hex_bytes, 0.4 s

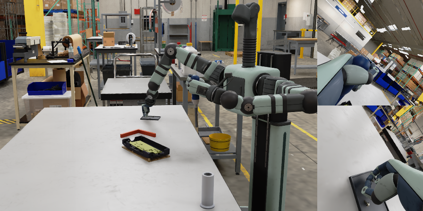R -88 579 2288, -3 100 8, -33 -9 94, 0, tips 15 33 90, 16 43 92, 5 36 56, -8 34 50. L 129 230 1531, -26 -17 95, 94 17 29, 0, tips 30 -52 87, 16 -30 66, 5 -29 64, -7 -25 60. Base. Camera 589, 0 22 98, 100 1 0

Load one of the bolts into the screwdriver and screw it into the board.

80A8057EA800800800FE580080080080080080080180E7EE800800800800800800800800800FFF80080080080780C800800800800800800800800800800
